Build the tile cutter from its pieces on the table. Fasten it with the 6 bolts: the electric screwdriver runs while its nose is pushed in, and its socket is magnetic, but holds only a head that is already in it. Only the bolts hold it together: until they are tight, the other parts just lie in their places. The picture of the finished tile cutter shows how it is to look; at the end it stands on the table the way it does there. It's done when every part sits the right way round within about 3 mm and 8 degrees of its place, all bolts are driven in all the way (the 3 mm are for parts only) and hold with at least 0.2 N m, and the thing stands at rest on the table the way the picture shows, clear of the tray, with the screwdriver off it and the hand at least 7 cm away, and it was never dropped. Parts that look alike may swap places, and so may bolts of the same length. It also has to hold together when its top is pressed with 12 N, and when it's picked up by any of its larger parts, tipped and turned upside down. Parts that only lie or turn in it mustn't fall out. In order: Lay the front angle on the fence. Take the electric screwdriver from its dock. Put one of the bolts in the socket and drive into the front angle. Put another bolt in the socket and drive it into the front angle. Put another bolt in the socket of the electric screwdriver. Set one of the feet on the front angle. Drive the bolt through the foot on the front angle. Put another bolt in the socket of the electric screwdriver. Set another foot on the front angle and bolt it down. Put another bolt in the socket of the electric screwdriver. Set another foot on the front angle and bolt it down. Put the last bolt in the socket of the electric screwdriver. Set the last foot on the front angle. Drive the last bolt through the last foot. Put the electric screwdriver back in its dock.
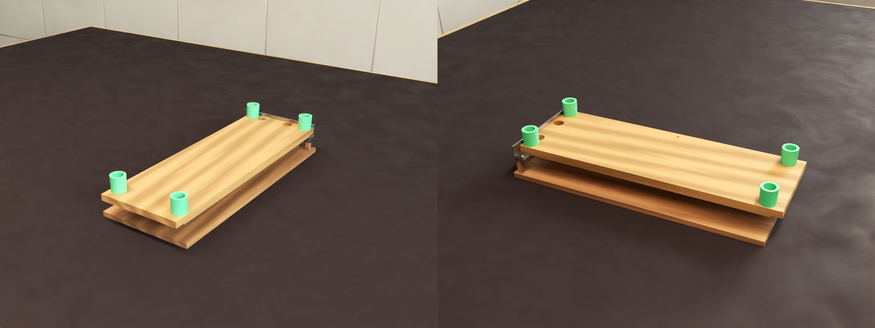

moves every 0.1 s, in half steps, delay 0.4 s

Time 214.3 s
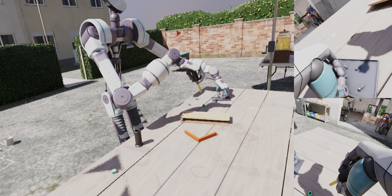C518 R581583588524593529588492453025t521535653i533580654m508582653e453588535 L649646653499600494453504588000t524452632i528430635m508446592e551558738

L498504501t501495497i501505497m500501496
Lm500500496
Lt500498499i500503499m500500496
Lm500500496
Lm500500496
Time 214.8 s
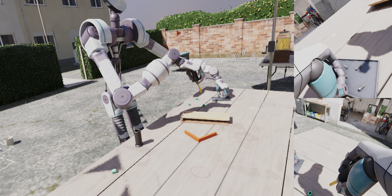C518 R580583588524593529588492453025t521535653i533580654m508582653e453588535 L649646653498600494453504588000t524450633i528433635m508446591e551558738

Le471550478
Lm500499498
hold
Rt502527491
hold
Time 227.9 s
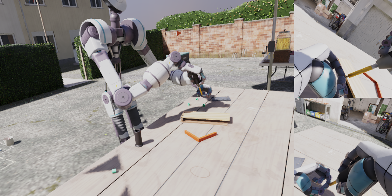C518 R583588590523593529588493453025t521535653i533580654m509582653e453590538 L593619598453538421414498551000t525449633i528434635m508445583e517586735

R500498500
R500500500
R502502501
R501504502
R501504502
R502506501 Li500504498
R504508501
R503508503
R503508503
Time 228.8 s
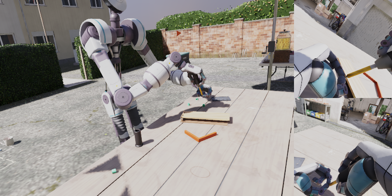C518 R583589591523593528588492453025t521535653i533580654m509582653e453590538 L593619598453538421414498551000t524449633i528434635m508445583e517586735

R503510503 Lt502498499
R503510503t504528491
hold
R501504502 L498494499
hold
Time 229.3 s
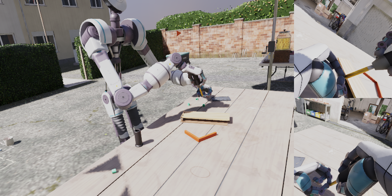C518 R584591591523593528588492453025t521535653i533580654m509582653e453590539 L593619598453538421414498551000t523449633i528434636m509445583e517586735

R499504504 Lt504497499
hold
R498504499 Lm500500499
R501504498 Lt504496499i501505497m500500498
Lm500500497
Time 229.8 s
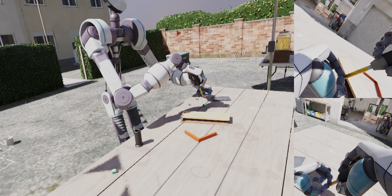C518 R584591592523593528588492454025t521535653i533580654m509582653e453591539 L593619599453538421414498551000t522449633i528434636m509445583e517586735

R502502501 Lm500499497
R498496499
R494492498
Lt504497499i501504498
R498498501 Lm500501501
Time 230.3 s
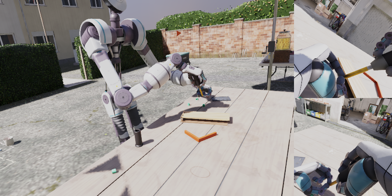C518 R584591591523593528588492454025t522535653i533580654m509582653e453591539 L593619599453538421414498551000t522449633i528434636m509445582e517586735

Rt503527490 Lm500501503
hold
hold
hold
Rt502527491
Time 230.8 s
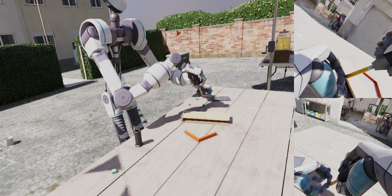C518 R583590591523593528588492453025t522536653i533580654m509582653e453591539 L593619598453538421414498551000t523449633i528434636m509444580e517586736

Lt502498499
L501500498i500503498
L500502500
L499506502m500500501
R500498500 L501510502t501499499i500502498m500500502
L504512501m500500503
L505514504
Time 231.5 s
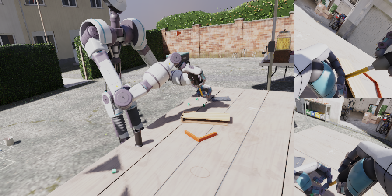C518 R583590591523593528588492453025t522535652i533580654m509582653e453591539 L593619598453538420414499551000t523449633i528434636m509445582e517586735

L505516505
L505516505
L505514504t500498499i500501500
L504508501
hold
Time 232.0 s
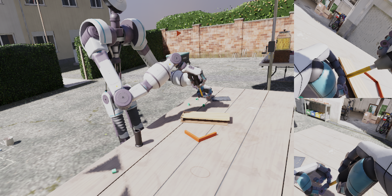C518 R583591591523593528588492453025t522535652i533580654m509582653e453591539 L593621599453538421414498551000t525450633i528434635m509445585e516587734

hold
hold
Lm500501501
hold
Lm500500501
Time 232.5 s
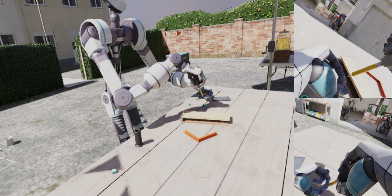C518 R583591591523593528588492453025t522535652i533580654m509582653e453591539 L594624599453538421414498551000t524449633i528435635m509445585e515589733

hold
Rm500488496
hold
hold
hold
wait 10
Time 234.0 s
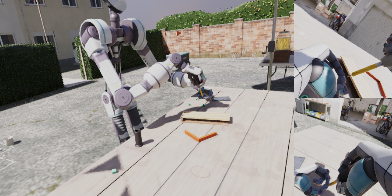C518 R583591591523593528588492453025t522535652i533580654m509582653e453591539 L594624599453538421414498551000t524449633i528435635m509445586e515589733

hold
hold
hold
Rt502527491
hold
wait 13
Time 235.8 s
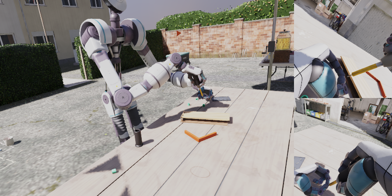C518 R583591591523593528588492453025t522535652i533580654m509582653e453591539 L594624599453538421414498551000t524449633i528435635m509445586e515589733

hold
hold
hold
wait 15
Rt501527491
hold
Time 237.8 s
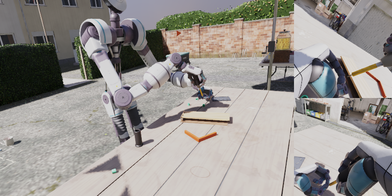C518 R583591591523593528588492453025t522535652i533580654m509582653e453591539 L594624599453538421414498551000t524449633i528435635m509445586e515589733

hold
Rt502527491
hold
hold
hold
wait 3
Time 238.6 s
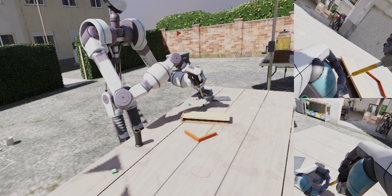C518 R583591591523593528588492453025t521535652i533580654m509582653e453591539 L594624599453538421414498551000t524449633i528435635m509445586e515589733

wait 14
R498496499 L501500502
R493496494498496501500 L509498513
R489498487495492503500 L516496525500502500500
R482500483494488507500e493484465 L506486514505510497500
R475500479492486508500 L489476489508520494500
R469498471490482508500 L476470460511528491500
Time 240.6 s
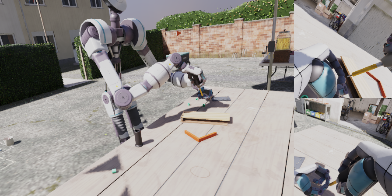C518 R583591591523593528588492453025t521535652i533580654m509582653e453591539 L595624600453538421414498551000t524449633i528435635m509445586e515589733

R466500466490480508500 L463476446513532489500
R463498461489478509500 L457482438514534487500e565478474
R459498462487478511500 L457490438514534487500
R458500464487476511500 L459496437512534485500
R458500464487476509500 L457498436511534484500
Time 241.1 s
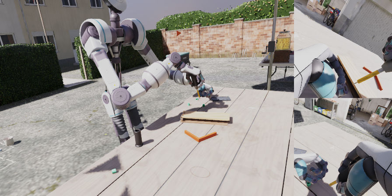C518 R578591587515596524593494465025t521535652i533580654m509582653e451587531 L593620599445544429421499561000t524449633i528435635m509445586e523585733

R461500462489476509500e479466449 L455496436510534486500
R462500463489476511500 L455496436509534484500
R462500463487476511500 L457500436507534483500
R460504464487478509500 L455508438507532483500
R463510467489480509500i498488496 L453522437507532483500
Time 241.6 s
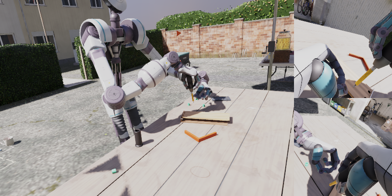C518 R566592577503599514599499485025t521535652i533580654m509582653e445580518 L581619584433559454443500582000t524449633i528435635m509445586e537582722

R468516473492482508500 L451538437505532483500
R479524480494488507500 L456550449504528485500
R485532486495492505500t503527491 L466554464503520488500
R491530494 L480548482502510494500
R496524499 L487536494501504498500
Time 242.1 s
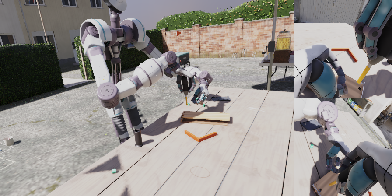C518 R555594567493600502600507506025t521535652i533580654m509582653e439572507 L569621568433571480471500596000t524449633i528435635m509445586e546583704

R499512502 L494520500
hold
R500498500
hold
hold
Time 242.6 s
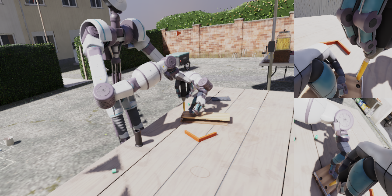C518 R552602563490599498599511512025t521535652i533580654m509582653e434572505 L561634560436577492487499599000t524449633i528435635m509445586e546586692

hold
hold
Rt502527491
Rm500487495
hold
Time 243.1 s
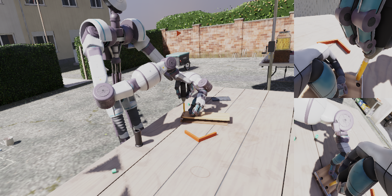C518 R552603563490599498599511512025t521535652i533580654m509582653e434572505 L561635560437577492487499599000t524449633i528435635m509445586e546586692

hold
hold
hold
hold
hold
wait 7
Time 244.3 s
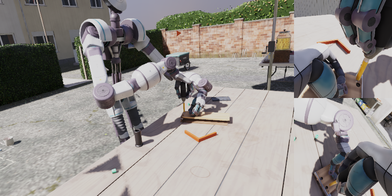C518 R552603563490599498599511512025t521535652i533580654m509582653e434572505 L561635560437577492487499599000t524449633i528435635m509445586e546586692

hold
hold
hold
hold
hold
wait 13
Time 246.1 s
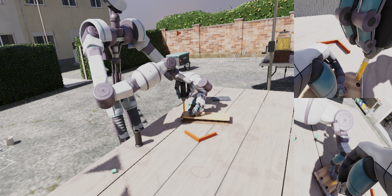C518 R552603563490599498599511512025t521535652i533580654m509582653e434572505 L561635560437577492487499599000t524449633i528435635m509445586e546586692

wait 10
Rt503527491
hold
hold
Ri498489496
hold
hold
hold
hold
hold
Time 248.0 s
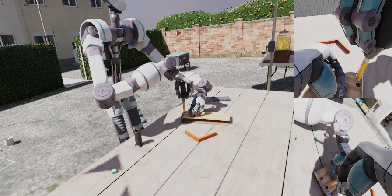C518 R552603563490599498599511512025t522535652i533580653m509582653e434572505 L561635560437577492487499599000t524449633i528435635m509445586e546586692

hold
hold
hold
Rt502527491
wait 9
Ri499489497
hold
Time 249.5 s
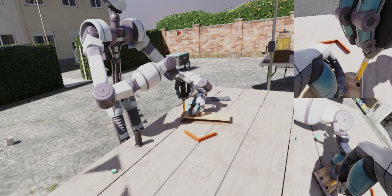C518 R552603563490599498599511512025t522536652i533580653m509582653e434572505 L561635560437577492487499599000t524449633i528435635m509445586e546586692

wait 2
R494504500
R487510503
R488516505
R495516503
R499510502
hold
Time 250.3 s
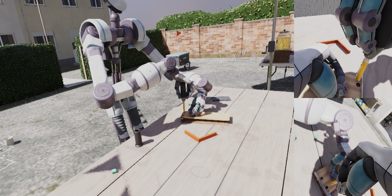C518 R551603563490599498599511512025t522536652i534580653m509582653e434572505 L561635560437577492487499599000t524449633i528435635m509445586e546586692

hold
hold
hold
hold
hold
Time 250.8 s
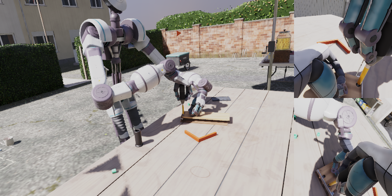C518 R550606564490599498599511512025t522536652i534580653m509582653e431574506 L561635560437577492487499599000t524449633i528435635m509445586e546586692

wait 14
R500500500
R498502499
R499506498
R499508498
R500508500
R500506500
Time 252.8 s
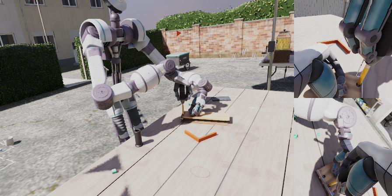C518 R550607564490599498599511512025t522536652i534580653m509582653e431574506 L561635560437577492487499599000t524449633i528435635m509445586e546586692

R500506500
R498506499
R498508499
R498508499
hold
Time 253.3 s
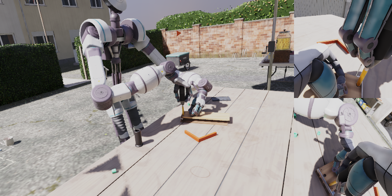C518 R550609564490599498599511512025t522536652i534580653m509582653e430574506 L561635560437577492487499599000t524449633i528435635m509445586e546586692

R501506498
hold
R501506498
hold
hold
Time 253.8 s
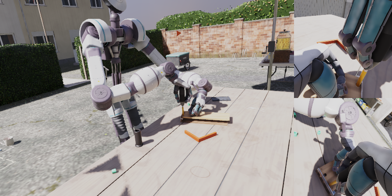C518 R549610563490599498599510512025t522536652i534580653m509582653e430575507 L560635560437577492487499599000t524449633i528435635m509445586e546586692

R502504501
R501506502
R499506502
hold
R498504499
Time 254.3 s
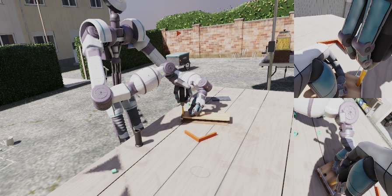C518 R549610563490599498599510512025t522536652i534580653m509582653e430575507 L560635560437577492487499599000t524449633i528435635m509445586e546586692

R496506499
hold
R499506498
hold
R501506498
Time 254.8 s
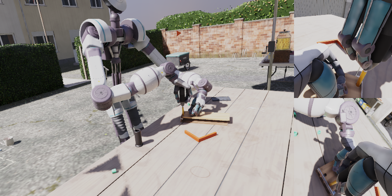C518 R549611564490599497599511512025t522536652i534580653m509582653e430575507 L560635560437577492487499599000t524449633i528435635m509445586e546586692

R500506500
hold
hold
hold
Rm499487494
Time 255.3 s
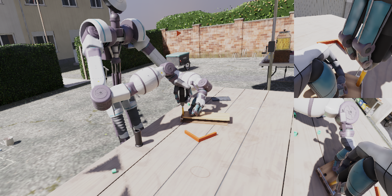C518 R549611563490599498599510512025t522536652i534580653m509582653e429575507 L560635560437577492487499599000t524449633i528435635m509445586e546586692

Re488550551
hold
Rt502527491m500487495
Ri498489497
hold
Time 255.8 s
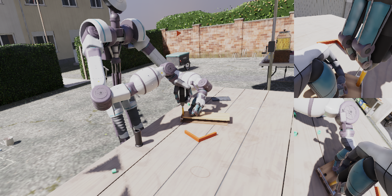C518 R549611563490599498599510512025t522536652i534580653m509582653e430575507 L560635560437577492487499599000t524449633i528435635m509445586e546586692

hold
hold
hold
hold
hold
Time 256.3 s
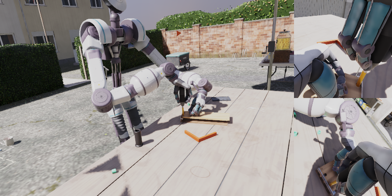C518 R549611563490599498599510512025t522536652i534580654m509582653e428581513 L561635560437577492487499599000t524449633i528435635m509445586e546586692

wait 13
R499508498
R499512498
R499514498
R499514498
hold
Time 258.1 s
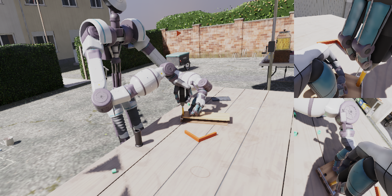C518 R549611563490599498599510512025t522536652i534580654m509582653e428581513 L560635560437577492487499599000t524449633i528435635m509445586e546586692

R498514499
R499516498
Rt503527491
R499516498
hold
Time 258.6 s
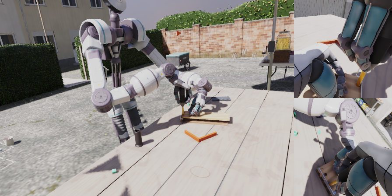C518 R549612563490599498599510512025t522536652i534580654m509582653e428581513 L560635560437577492487499599000t524449633i528435635m509445586e546586692

hold
hold
hold
hold
hold
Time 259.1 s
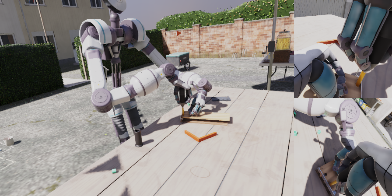C518 R549612563490599498599510512025t522536652i533580653m509582653e428581513 L560635560437577492487499599000t524449633i528435635m509445586e546586692

R498516499
hold
hold
R499516498
hold
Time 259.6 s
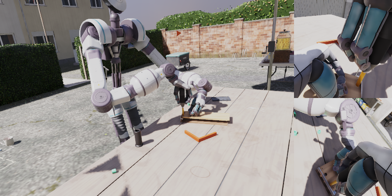C518 R549612563490599498599510512025t522536652i533580654m509582653e428581513 L560635560437577492487499599000t524449633i528435635m509445586e546586692

hold
hold
Rt507527491i498491497
hold
Re489530532
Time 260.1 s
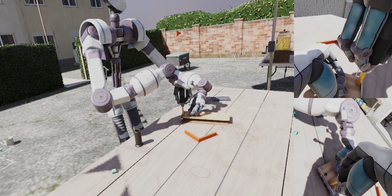C518 R549612564490599498599510513025t520535652i534579653m509583653e428582513 L560635560437577492487499599000t524449633i528435635m509445586e546586692

hold
R498516499m499488496
R498512499t503528491
R499508498m499489496
R499504498
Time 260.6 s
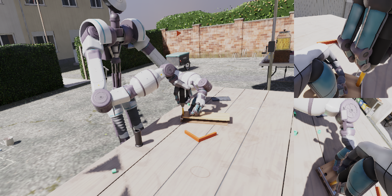C518 R550612563490600498599510513025t522535652i534579653m509582653e427584516 L560635560437577492487499599000t524449633i528435635m509445586e546586692

R500500500
R500498500m500488496
R499496498
R499498498
hold
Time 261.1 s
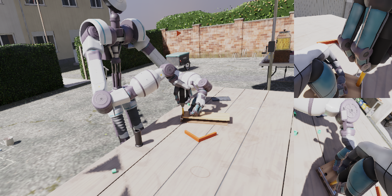C518 R549612563490599498599510513025t522536652i534580653m508582653e427585517 L560635560437577492487499599000t524449633i528435635m509445586e546586692

Rt502527491
R500500500
hold
R500502500
R500506500
R500512500
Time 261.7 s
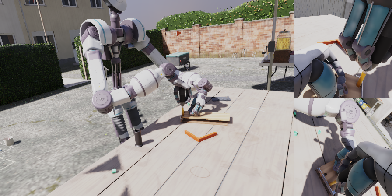C518 R549611563490599498599510513025t522536652i534580653m509583653e427585517 L561635560437577492487500599000t524449633i528435635m509445586e546586692

R498514499
R498514499
hold
R501514496t508527491m499486495
R501516498
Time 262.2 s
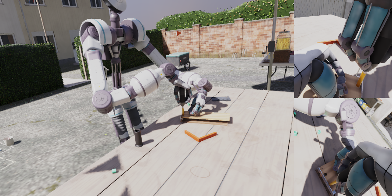C518 R549612563490599498599510512025t522536652i534580653m509582653e427585517 L561635560437577492487500599000t524449633i528435635m509445586e546586692

hold
R498516499
hold
hold
hold
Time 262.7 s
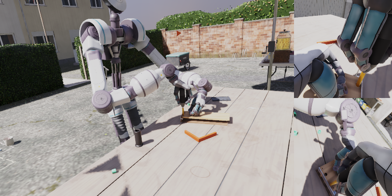C518 R550612563490599498599510513025t521536652i534580653m509582653e427585517 L560635560437577492487499599000t524449633i528435635m509445586e546586692

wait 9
R499518498
hold
R498516499m499488497
hold
hold
hold
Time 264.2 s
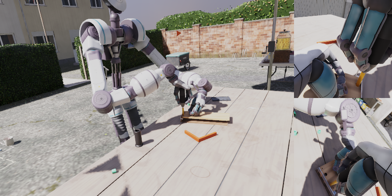C518 R550613563490599498599510513025t521536652i534580653m509582653e427585517 L560635560437577492487499599000t524449633i528435635m509445586e546586692

Rm500489496
hold
R499518498t503527491
hold
hold
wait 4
